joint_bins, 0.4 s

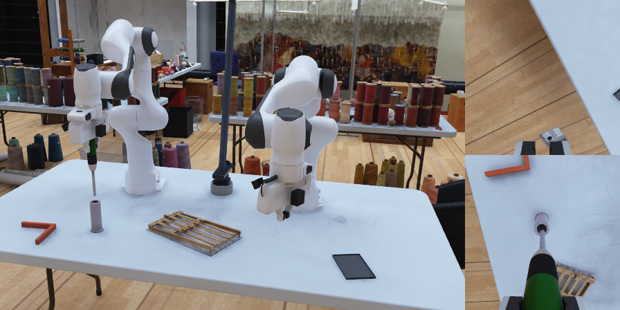R joints 15 -21 -14 141 -6 59 -81, 489 -358 322, 0 0 -100, -100 6 0, 32. L joints 0 33 0 81 0 66 60, 771 355 267, 0 0 -100, -87 50 0, 12. Camera 1976 465 808, -93 -20 -30, -21 98 2

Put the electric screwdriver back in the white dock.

128 134 127 134 128 115 127 1 128 128 128 128 128 128 128 37
